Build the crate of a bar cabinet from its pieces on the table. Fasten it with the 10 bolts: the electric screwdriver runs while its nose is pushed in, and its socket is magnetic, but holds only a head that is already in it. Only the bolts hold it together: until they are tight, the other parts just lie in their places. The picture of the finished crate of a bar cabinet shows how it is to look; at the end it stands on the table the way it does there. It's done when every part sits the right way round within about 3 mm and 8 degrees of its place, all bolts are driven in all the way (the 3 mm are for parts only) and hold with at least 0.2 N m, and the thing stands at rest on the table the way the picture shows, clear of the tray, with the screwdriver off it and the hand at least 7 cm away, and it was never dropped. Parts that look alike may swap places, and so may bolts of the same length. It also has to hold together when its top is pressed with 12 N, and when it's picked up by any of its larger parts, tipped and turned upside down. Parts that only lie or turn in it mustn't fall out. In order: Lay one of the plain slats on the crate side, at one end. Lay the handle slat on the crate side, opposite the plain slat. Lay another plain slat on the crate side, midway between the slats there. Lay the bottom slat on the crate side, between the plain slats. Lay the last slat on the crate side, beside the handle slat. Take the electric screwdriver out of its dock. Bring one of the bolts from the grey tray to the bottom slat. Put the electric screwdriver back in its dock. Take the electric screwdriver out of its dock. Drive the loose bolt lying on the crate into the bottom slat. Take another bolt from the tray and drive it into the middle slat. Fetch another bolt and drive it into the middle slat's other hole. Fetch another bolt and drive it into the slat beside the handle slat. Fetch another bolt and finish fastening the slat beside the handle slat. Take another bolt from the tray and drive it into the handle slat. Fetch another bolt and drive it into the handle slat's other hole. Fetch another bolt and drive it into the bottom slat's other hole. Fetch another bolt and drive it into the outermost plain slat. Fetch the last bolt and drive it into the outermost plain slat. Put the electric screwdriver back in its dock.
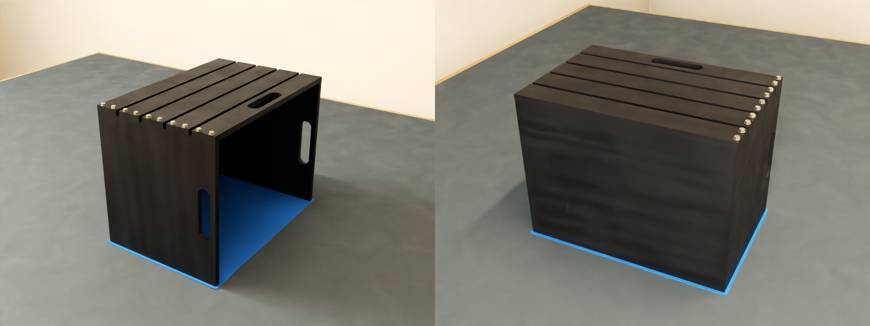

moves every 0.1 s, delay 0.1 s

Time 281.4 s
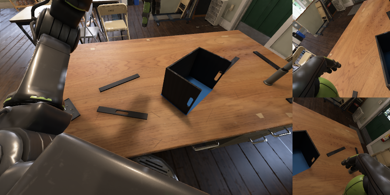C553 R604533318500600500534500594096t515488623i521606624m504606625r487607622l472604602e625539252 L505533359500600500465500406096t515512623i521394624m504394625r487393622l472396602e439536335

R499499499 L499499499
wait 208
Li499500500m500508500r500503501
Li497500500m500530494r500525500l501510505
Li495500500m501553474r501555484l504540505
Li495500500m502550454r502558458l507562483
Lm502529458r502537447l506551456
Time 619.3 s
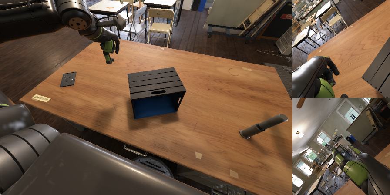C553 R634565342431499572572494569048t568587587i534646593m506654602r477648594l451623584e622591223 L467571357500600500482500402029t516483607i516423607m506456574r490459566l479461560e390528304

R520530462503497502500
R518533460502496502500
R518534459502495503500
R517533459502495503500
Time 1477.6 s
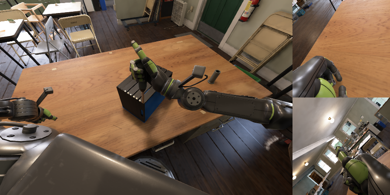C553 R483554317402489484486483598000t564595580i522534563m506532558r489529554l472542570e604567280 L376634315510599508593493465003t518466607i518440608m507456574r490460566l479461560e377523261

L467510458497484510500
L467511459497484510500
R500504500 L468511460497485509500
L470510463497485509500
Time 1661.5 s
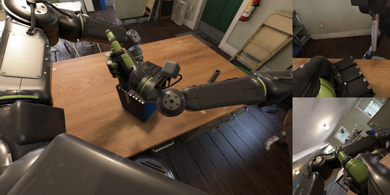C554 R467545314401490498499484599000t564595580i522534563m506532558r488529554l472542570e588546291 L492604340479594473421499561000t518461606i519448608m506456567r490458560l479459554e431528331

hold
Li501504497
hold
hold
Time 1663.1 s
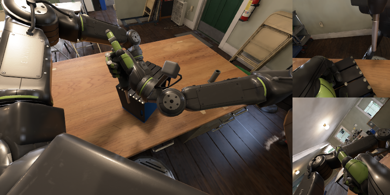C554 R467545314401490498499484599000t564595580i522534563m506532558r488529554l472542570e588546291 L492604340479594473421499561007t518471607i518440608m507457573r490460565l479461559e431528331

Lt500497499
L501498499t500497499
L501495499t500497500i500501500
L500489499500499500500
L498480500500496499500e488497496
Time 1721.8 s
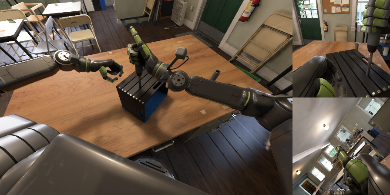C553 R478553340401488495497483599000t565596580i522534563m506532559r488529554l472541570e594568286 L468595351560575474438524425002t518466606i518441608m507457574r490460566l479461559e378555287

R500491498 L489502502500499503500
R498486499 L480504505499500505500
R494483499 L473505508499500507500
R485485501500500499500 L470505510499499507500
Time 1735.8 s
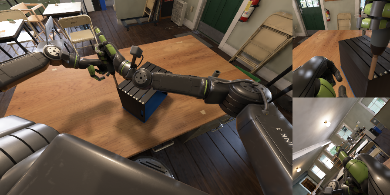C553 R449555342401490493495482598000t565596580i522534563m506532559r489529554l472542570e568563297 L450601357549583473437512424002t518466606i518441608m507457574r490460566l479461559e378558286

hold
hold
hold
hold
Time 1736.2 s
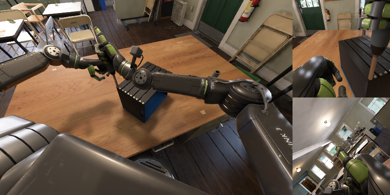C553 R449555342401490493495482598000t565596580i522534563m506532559r489529554l472542570e568563297 L450601357549583473437512424002t518466606i518441608m507457574r490460566l479461559e378558286

hold
R500503499
hold
R500504498
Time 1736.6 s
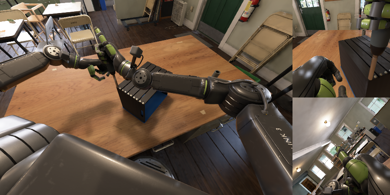C553 R449555343401490494495482598000t565596580i522534563m506532559r489529554l472541570e568563297 L450601357549583473437512424002t518466606i518441608m507457574r490460566l479461559e377558286

hold
R501503498
hold
hold
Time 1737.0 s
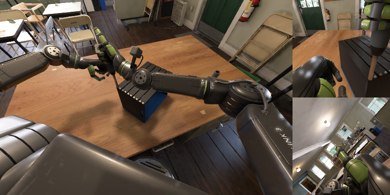C553 R449555343401490494495482598000t565596580i522534563m506532559r489529554l472542570e568563297 L450601357549583473437512424002t518466606i518441608m507457574r490460566l479461559e377558286

hold
R501504498
hold
hold
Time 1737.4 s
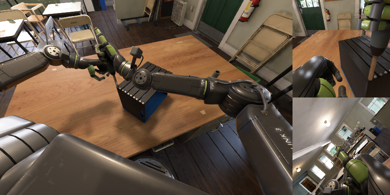C553 R449555343401490494495482598000t565596580i522534563m506532559r489529554l472542570e568564297 L450601357549583473437512424002t518466606i518441608m507457574r490460566l479461559e378558286

hold
R500503499
hold
hold
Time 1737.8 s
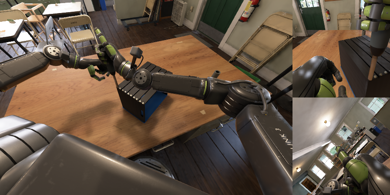C553 R449555343401490493495482598000t565596580i522534563m506532559r489529554l472541570e568564297 L450600357549583473437512424002t518466606i518441608m507457574r490460566l479461559e378558286

hold
R500502498
R500501498
R500499498
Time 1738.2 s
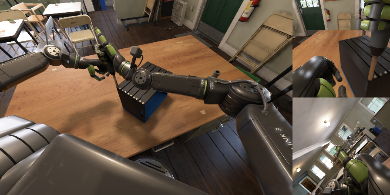C553 R449555343401490494495482598000t565596580i522534563m506532559r489529554l472541570e568564297 L450601357549583473437512424002t518466606i518441608m507457574r490460566l479461559e377558286

R500498498500500500500
hold
hold
hold
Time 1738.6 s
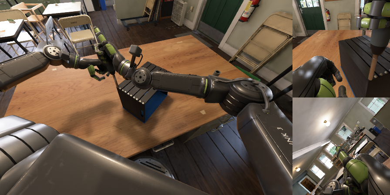C553 R449555343401491494495482598000t565596580i522534563m506532559r489529554l472541570e568562297 L450601357549583472437512424002t518466606i518441608m507457574r490460566l479461559e378558286

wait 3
R501499499
R500497498
R500494498
R500490498
R501485498
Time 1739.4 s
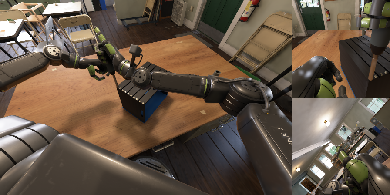C554 R449554342401491494495483598000t565596580i522534563m506532559r488529554l472541570e568562297 L450601357549583472437512424002t518466606i518441608m507457574r490460566l479461559e378558285

R501483497
R501483498
R501486499500500499500
R501491499
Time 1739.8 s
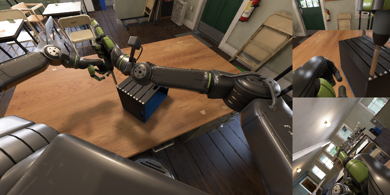C553 R449548342401490494496483598000t565596580i522534563m506532559r488529554l472541570e568557297 L450600357549583473437512424002t518466606i518441608m507457574r490460566l479461559e378558286

hold
hold
hold
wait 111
R500496498 L500492498500499502500
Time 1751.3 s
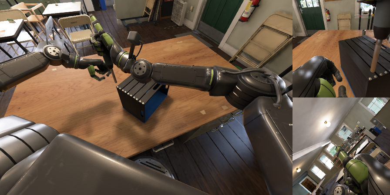C554 R449546342401490494495483598000t565596580i522534563m506532559r488529554l472541570e568555297 L450601357549583472437512424002t518466606i518441608m507457574r490460566l479461559e378558286

R500494498 L498484498500496503500
R501492498 L496471498501492506500
R501489498 L494458498501488509500
R502487498 L494449499501485510500
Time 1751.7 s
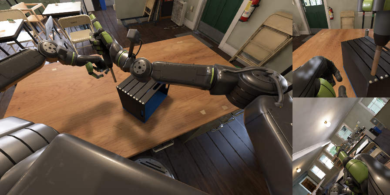C554 R449545342401490494495483598000t565596580i522534563m506532559r488529554l472541570e568553297 L449594357547585476441510420002t518466606i518441608m507457574r490460566l479461559e377560283

R501487498 L494446499501484511500
R501490499 L493446499500483513500
R501492499 L491446500500481514500
L490448500501478516500
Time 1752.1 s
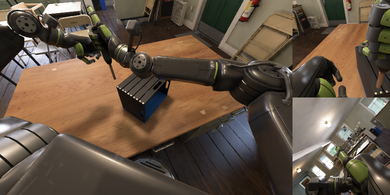C553 R449540342401490494495483598000t565596580i522534563m506532559r488529554l472541570e568549298 L445573358536592487460503408002t518466606i518441608m507457574r490460566l479461559e377558285

R501497499 L490450500501476517500
L490457500501475518500
L490465500501475518500e514460516
L491475500500480515500
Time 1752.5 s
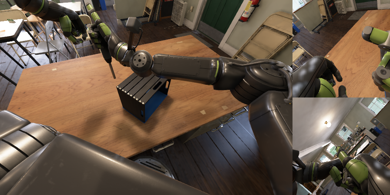C553 R449539343401490494495483598000t565596580i522534563m506532559r488529554l472541570e568548297 L439553359516599498494499400002t518466606i518441608m507457574r490460566l479461559e380542291

L494485500500486510500
L497491500500493506500
L499497499
hold
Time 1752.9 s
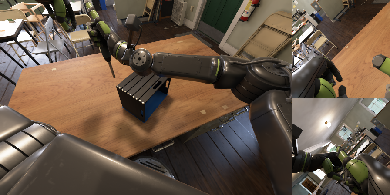C553 R449538343401490494495483598000t565596580i522534563m506532559r488529554l472541570e568547297 L435545360501600500517500401002t518466606i518441608m507457574r490460566l479461559e384531295

hold
hold
hold
B501499501
B505493509
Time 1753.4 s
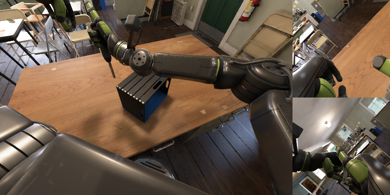C554 R449538343401490494495483598000t565596580i522534563m506532559r488529554l472541570e568547297 L435545360500600500516500401002t518466606i518441608m507457574r490460566l479461559e384531295

B514481523
B524469538
B531461547
B532459550
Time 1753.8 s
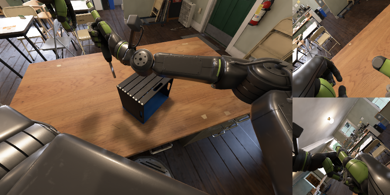C553 R450538342401491494495483598000t565596580i522534563m506532559r488529554l472541570e570548296 L437545360501600500516500401002t518466606i518441608m507457574r490460566l479461559e386530297

B529463546
B523471536
B513484520
hold
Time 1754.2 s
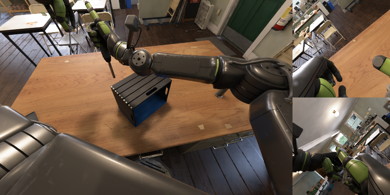C554 R448538343401490494495483598000t565596580i522534563m506532559r488529554l472541570e565547296 L434545360500600500516500401002t518466606i518441608m507457574r490460566l479461559e381531295

hold
hold
hold
hold
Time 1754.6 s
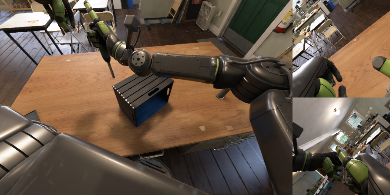C553 R448538342401491493495483598000t565596580i522534563m506532559r488529554l472541570e569547298 L435545359501600500516500401002t518466606i518441608m507457574r490460566l479461559e385532295

hold
hold
hold
hold
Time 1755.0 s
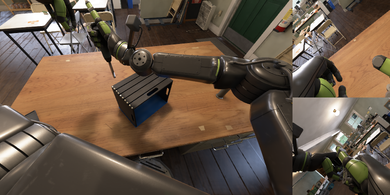C554 R449538343401490494495483598000t565596580i522534563m506532559r488529554l472541570e568547297 L435545360500600500516500401002t518466606i518441608m507457574r490460566l479461559e384531295

hold
hold
hold
hold
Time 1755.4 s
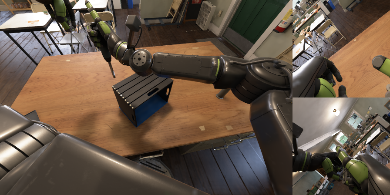C553 R449538343401490494495483598000t565596580i522534563m506532559r488529554l472541570e568547297 L435545360500600500516500401002t518466606i518441608m507457574r490460566l479461559e385531295

hold
hold
hold
hold
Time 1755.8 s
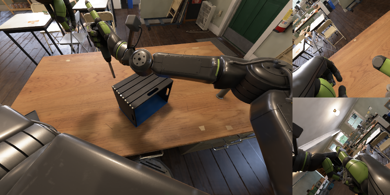C554 R449538343401490494495483598000t565596580i522534563m506532559r488529554l472541570e568547297 L435545360500600500516500401002t518466606i518441608m507457574r490460566l479461559e385531295

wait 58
R502498499
R508497503500501500500
R516495508500503501500
R528492516501505502500
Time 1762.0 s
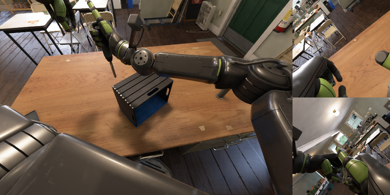C553 R450538343401490494496483598000t565596580i522534563m506532559r488529554l472541570e569547297 L435545360500600500516500401002t518466606i518441608m507457574r490460566l479461559e385531295

R537491521501506503500
R543491525501506504500
R544491526501507504500
R544491526501507504500
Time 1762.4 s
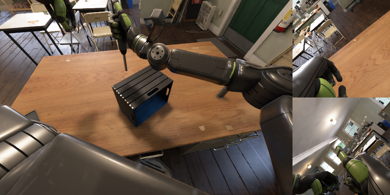C554 R464535353401485502505482598000t565596580i522534563m506532559r488529554l472541570e577551295 L435545360500600500516500401002t518466606i518441608m507457574r490460566l479461559e384531295

R543490526501507504500
R543490527501507504500
R546489528501508504500
R547493524501508503500
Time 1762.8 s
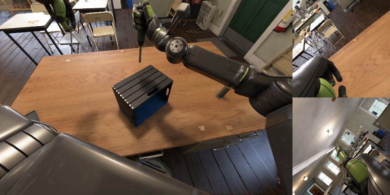C554 R485531367403478514518482597000t565596580i522534563m506532559r488529554l472541570e585557292 L435545360500600500516500401002t518466606i518441608m507457574r490460566l479461559e384531295

R547497520500508502500
R549502515500508501500
R551506512500508501500
R550508510500508501500
